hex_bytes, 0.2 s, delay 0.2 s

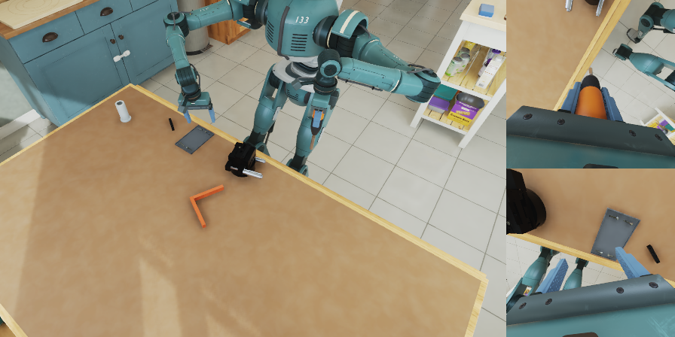R -203 875 972, 12 99 5, -99 12 10, 88. L 214 727 810, 0 100 0, 31 0 95, 35. Base. Camera 1019, 0 77 64, 100 0 0

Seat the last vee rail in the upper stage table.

769A397C98457C2B4A28D800800800800800800C43800800800
